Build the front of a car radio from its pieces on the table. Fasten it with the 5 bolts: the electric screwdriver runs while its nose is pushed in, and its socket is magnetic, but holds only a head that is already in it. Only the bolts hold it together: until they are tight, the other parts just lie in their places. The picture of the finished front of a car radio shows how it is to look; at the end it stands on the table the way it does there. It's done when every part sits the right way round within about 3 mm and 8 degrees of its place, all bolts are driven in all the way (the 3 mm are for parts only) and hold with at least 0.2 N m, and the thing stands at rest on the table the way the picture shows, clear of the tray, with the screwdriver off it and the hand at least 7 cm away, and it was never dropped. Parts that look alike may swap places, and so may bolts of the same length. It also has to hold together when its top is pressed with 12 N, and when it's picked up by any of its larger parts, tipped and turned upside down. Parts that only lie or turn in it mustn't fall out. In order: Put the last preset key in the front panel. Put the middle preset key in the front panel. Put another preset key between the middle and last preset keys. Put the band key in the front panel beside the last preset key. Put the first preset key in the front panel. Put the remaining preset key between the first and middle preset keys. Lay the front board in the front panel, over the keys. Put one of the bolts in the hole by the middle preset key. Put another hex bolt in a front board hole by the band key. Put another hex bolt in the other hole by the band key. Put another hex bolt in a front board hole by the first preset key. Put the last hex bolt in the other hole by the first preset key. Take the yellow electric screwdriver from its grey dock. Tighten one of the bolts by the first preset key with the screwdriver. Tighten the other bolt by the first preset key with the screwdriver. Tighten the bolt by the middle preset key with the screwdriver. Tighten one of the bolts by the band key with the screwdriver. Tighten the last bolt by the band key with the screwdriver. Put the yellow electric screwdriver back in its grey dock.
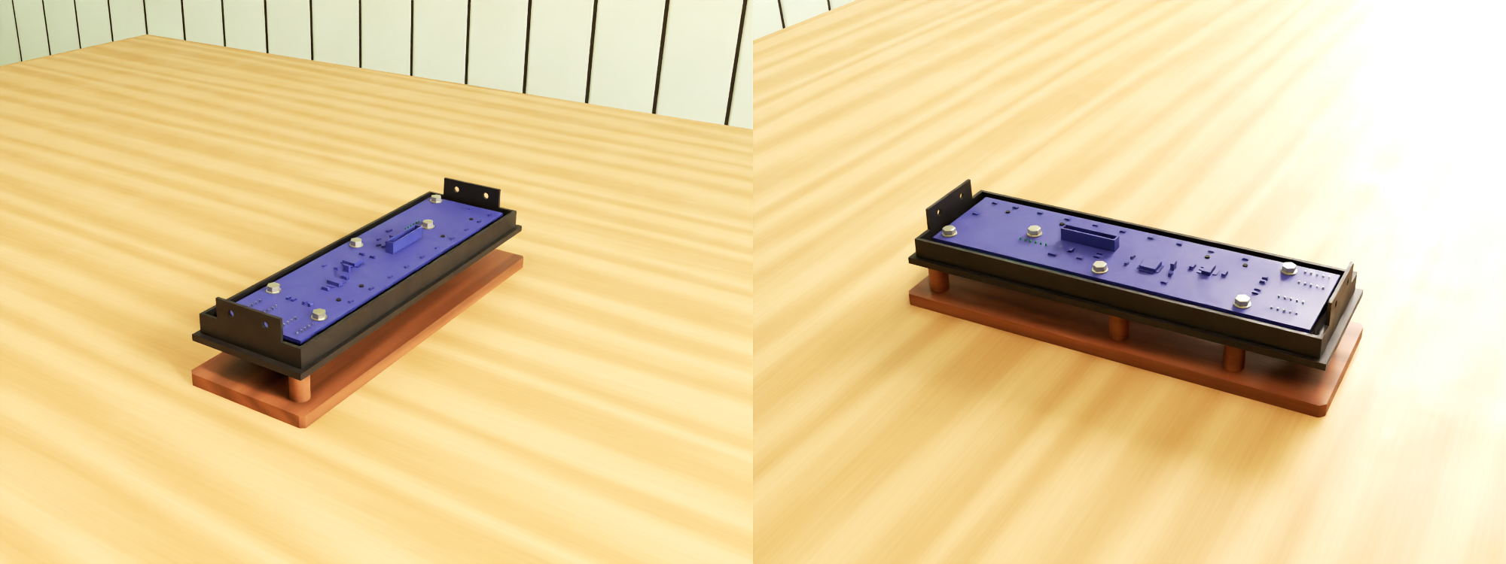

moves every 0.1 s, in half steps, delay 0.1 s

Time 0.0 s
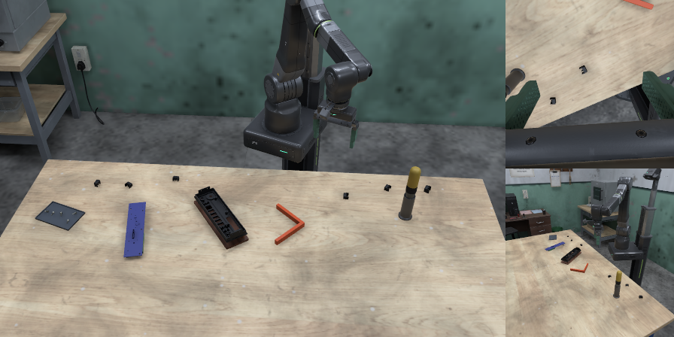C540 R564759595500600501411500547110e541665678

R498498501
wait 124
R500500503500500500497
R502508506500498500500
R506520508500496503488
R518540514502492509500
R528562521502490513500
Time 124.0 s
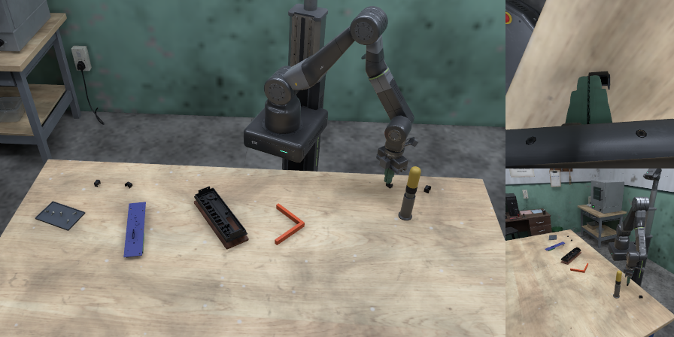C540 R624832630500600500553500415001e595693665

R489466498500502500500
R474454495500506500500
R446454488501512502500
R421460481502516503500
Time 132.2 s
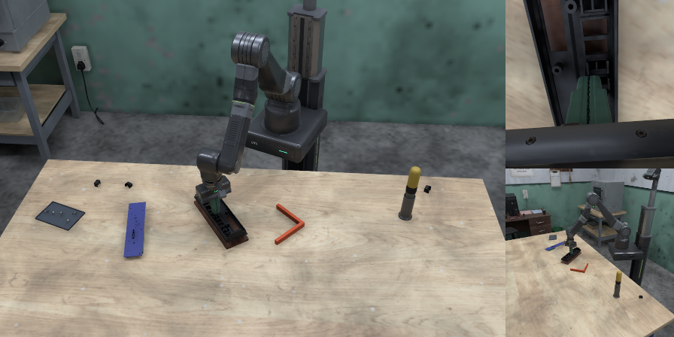C540 R466831590501600501413502451001e499695630

hold
hold
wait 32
R500500503499500498500
R500500503496500498500
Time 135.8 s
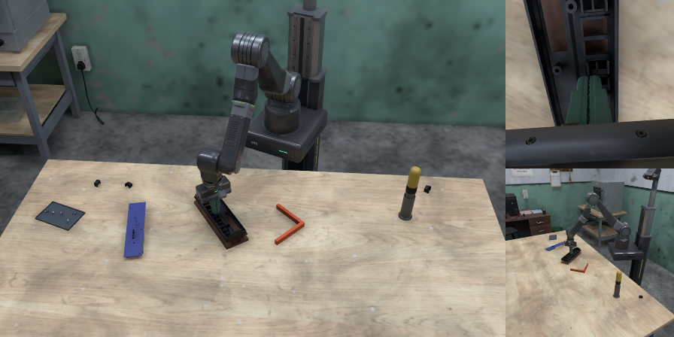C540 R466831590501600501413502451001e499695630

R498496501494500495500
R500494500490500493500
R500490500488500491500
R501488502487500492500
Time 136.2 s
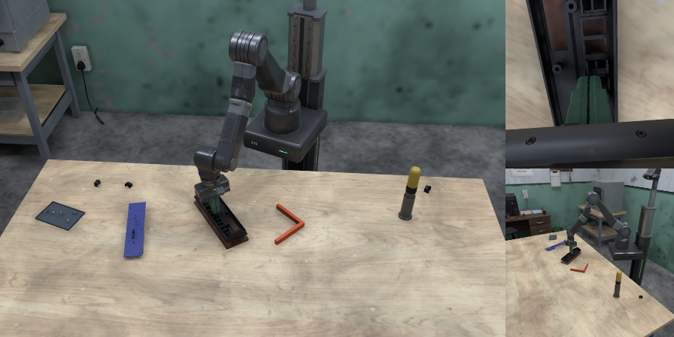C540 R466830590506600495413503451001e498694631

R501490502487500492500
R500490503488500491500
R498492501492500493500
R500494500495500496500
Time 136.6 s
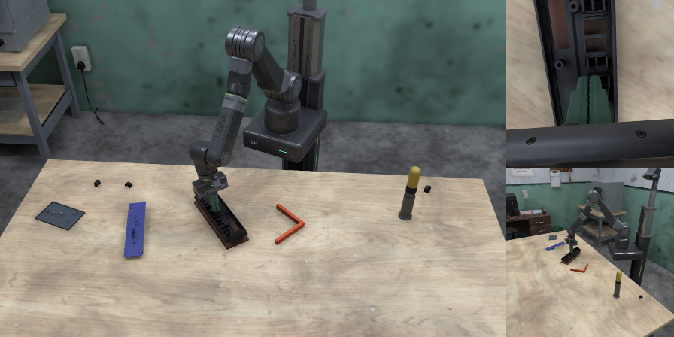C540 R466828590512598486413503450001e495692635

R501496502496500498500
hold
hold
hold
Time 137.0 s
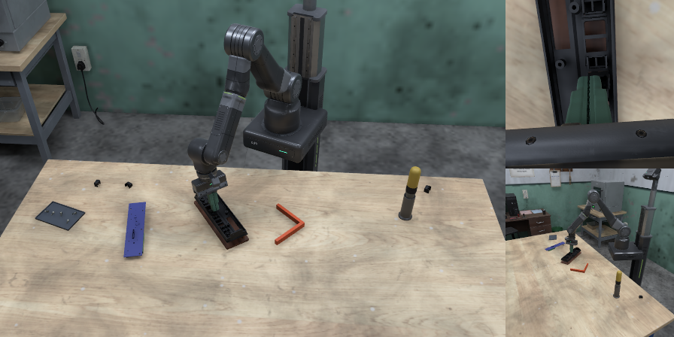C540 R466828590513598484413504450001e494692636

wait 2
R503500500
hold
R503502500
hold
R501504502
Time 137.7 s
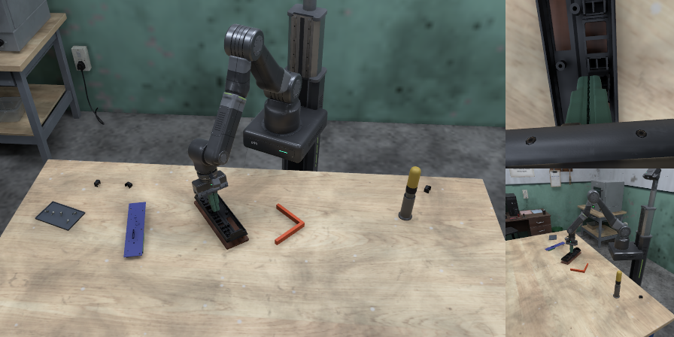C540 R466828590513598484413504450001e494692635

R501506502
R501506502
R501498502
hold
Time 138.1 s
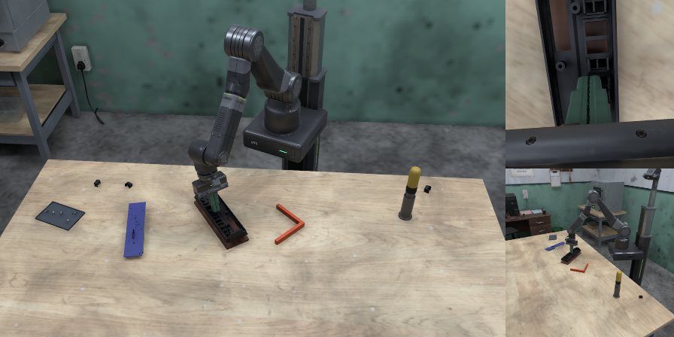C540 R466829590513598484413503450001e494692635

hold
hold
hold
hold
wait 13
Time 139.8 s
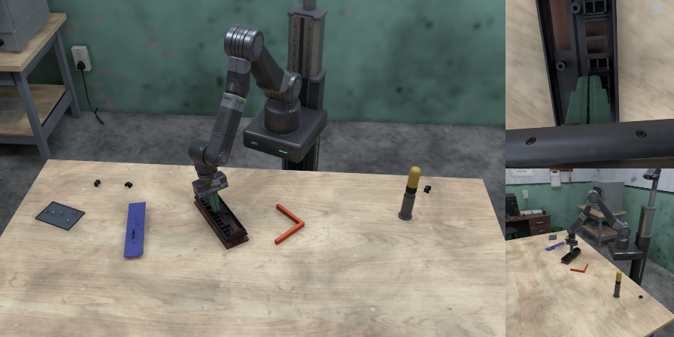C540 R466829590513598484413504450001e494692635

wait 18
R500498500
R499494498499498498500
hold
R502498499
R503504500
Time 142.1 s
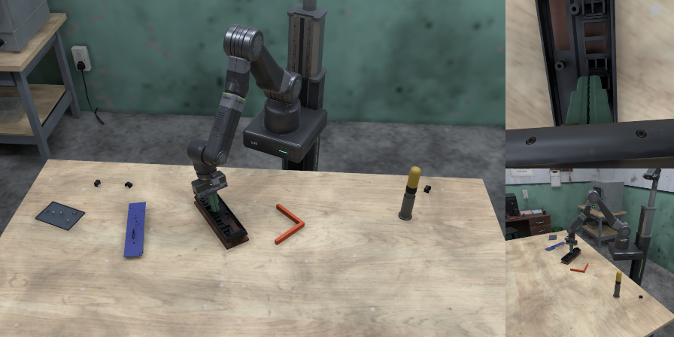C540 R466828590514598484414504450001e494692635

R501506502
R500508503
R501500502
R500498500
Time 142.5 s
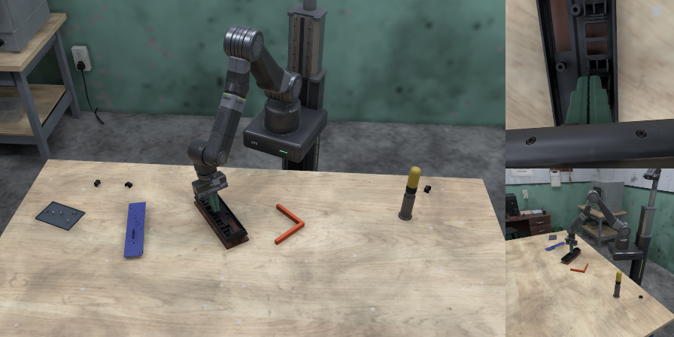C540 R466828590514598483414504449001e494692635

hold
hold
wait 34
R500500503
R500498503
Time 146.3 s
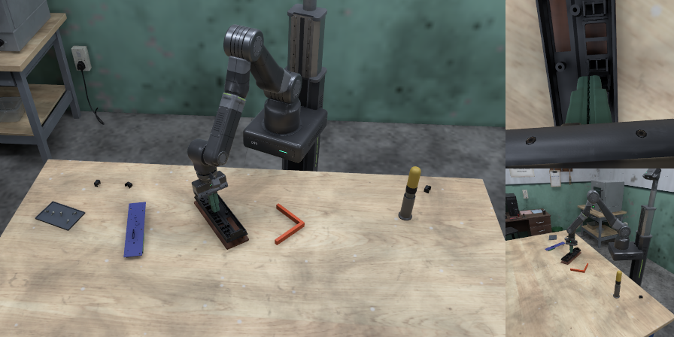C540 R466828590514598484414504449001e494692635

R500496503500500497500
hold
R501502502
R501504502
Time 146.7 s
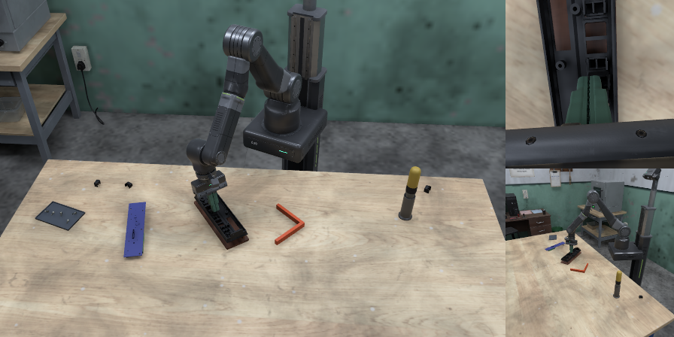C540 R466828590515597484414505449001e493692635

R500506500
R500508500
R500498500
R500498500
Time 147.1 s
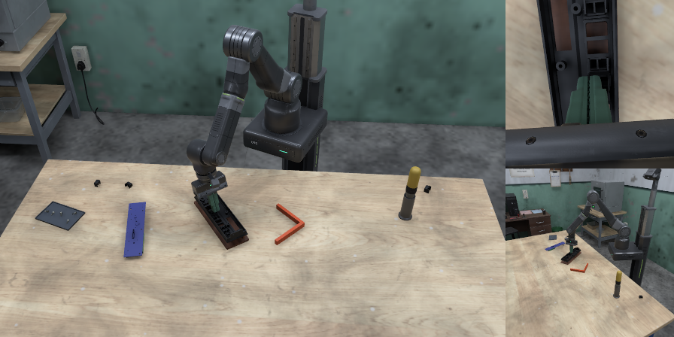C540 R466828590516597484414505449001e493693635

hold
hold
hold
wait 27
R500498503500498503500
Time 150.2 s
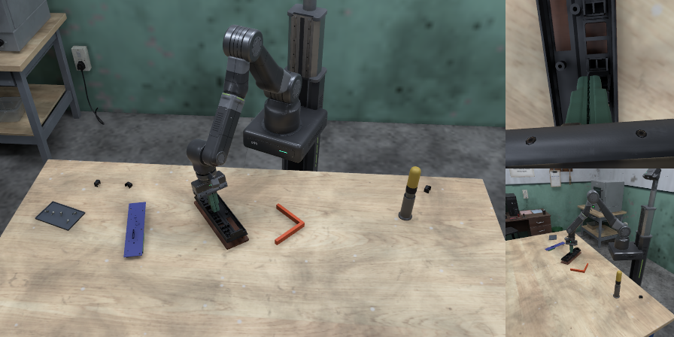C540 R466828590515597484414505449001e493693635

R501496504
hold
R501500502
R501504502
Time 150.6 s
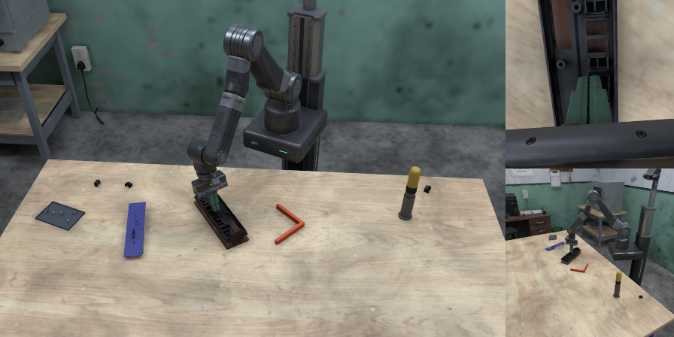C540 R466828590514598484414504449001e494692635

R501506502
R501506502
R498508501
R501498502
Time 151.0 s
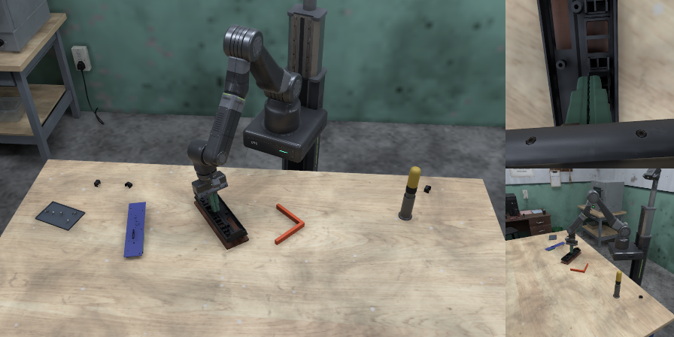C540 R466829590514598484414504449001e493693635

R500498500
hold
hold
hold
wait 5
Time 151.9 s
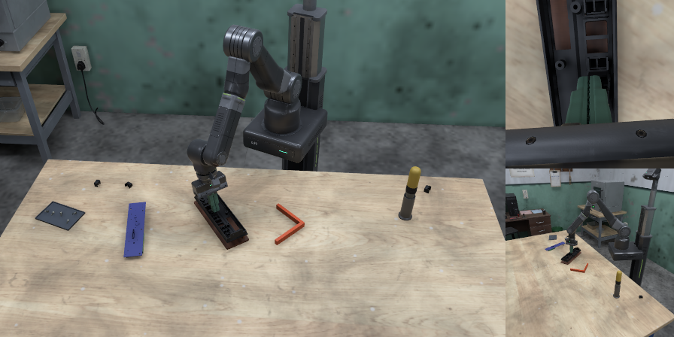C540 R466829590514598484414504449001e493693635

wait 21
R501498502
R503494500499502498500
R503492500
R503496500
R501504502
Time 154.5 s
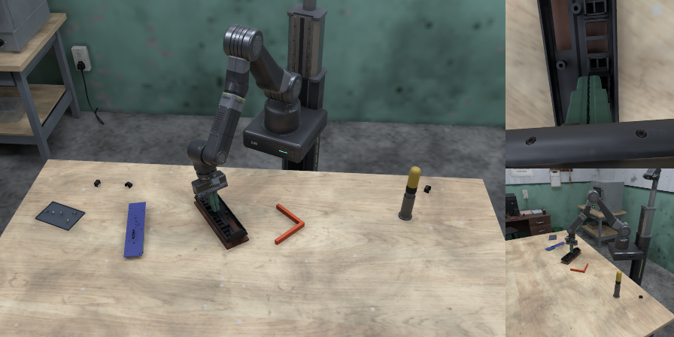C540 R466828590515597483414504449001e494692636

R501508502
R500508503
R498508501
R500498500
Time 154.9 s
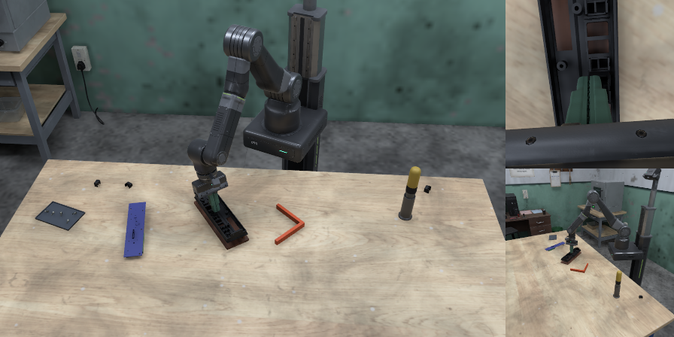C540 R466829590515597483414504449001e493692635

hold
R501498502
hold
hold
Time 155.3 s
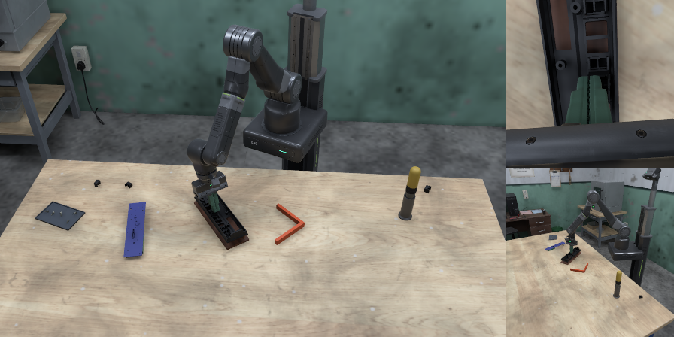C540 R466829590515597483414504449001e493692635

hold
hold
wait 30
R500498500501500502500
R498496501504500502500
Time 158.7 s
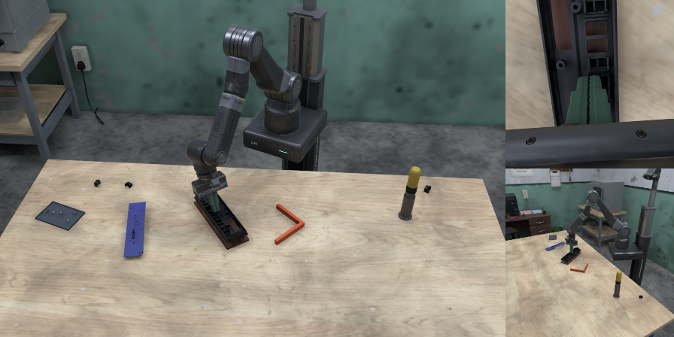C540 R466829590515597483414504449001e493692635

R498494501505500504500
R501492502506500505500
hold
hold
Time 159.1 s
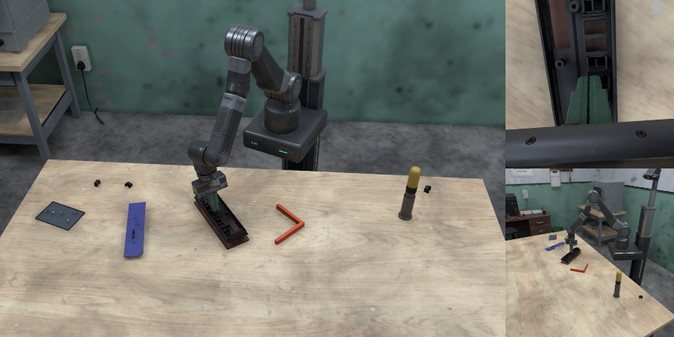C540 R466828590512598487414504449001e495692635

R498498501501500502500
hold
hold
hold
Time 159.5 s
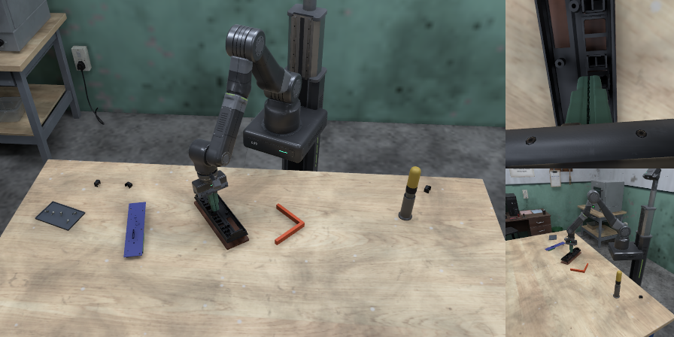C540 R466827590511599488414504450001e495692635

R503500500
R504500499497498500500
R506502501
R504504502
R503506500
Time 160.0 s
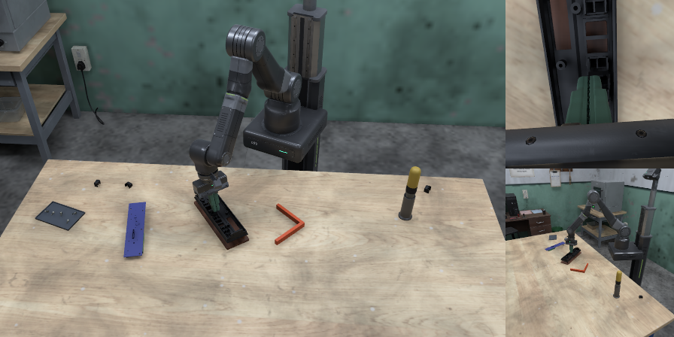C540 R466828590511599487414503449001e495692635

R500506500
R501498502
hold
hold
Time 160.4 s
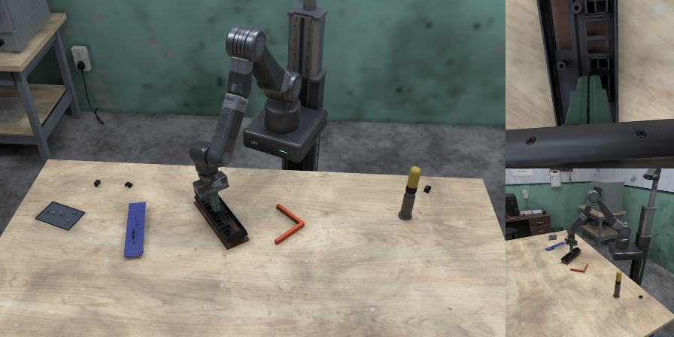C540 R466828590512598487414503449001e495692634

hold
hold
hold
hold
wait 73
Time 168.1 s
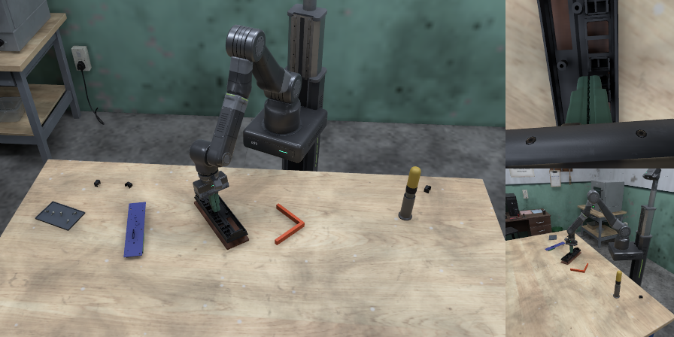C540 R466828590512598487414503449001e495692634

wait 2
R500498500
R500496500
R501496502501500502500
R500496503506500505500
R500496503510500507500
R500496500514500509500
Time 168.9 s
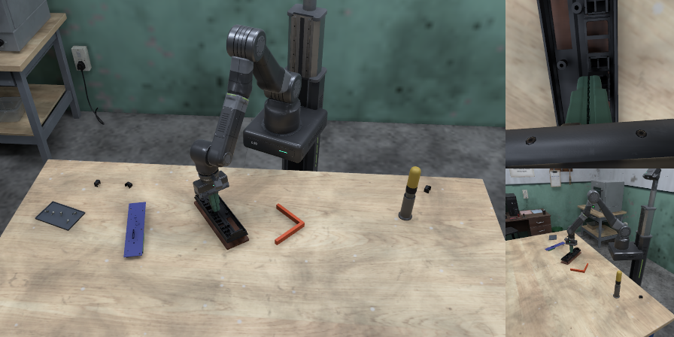C540 R466828590510599489414503449001e496692634

R500498500514502509500
R501498502513502510500
R501498502512500509500
R500498500510500507500
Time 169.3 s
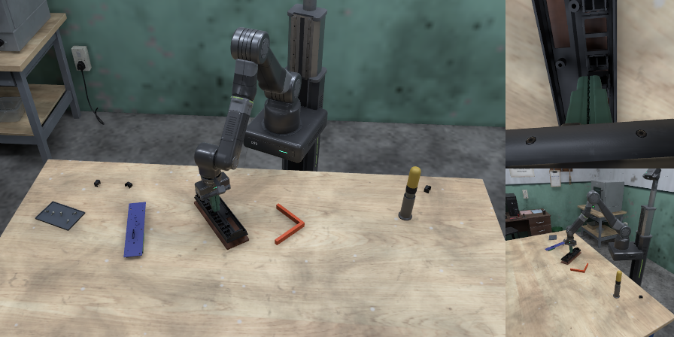C540 R466827590503600499413502450001e499693632

hold
R498500501502500503500
hold
R501498502500500500500
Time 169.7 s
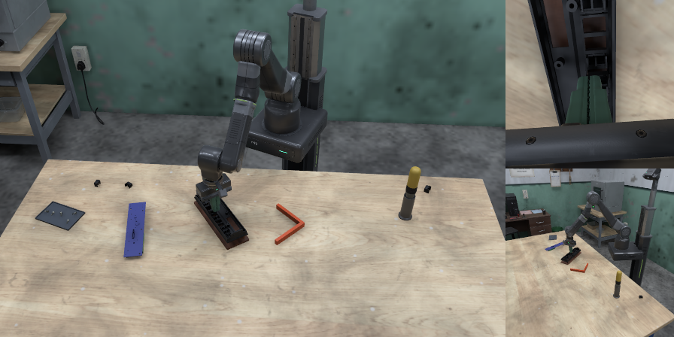C540 R466827590499600505413502450001e501694630

hold
R501498502
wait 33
R501500502
R501502502499500498500
R501502502
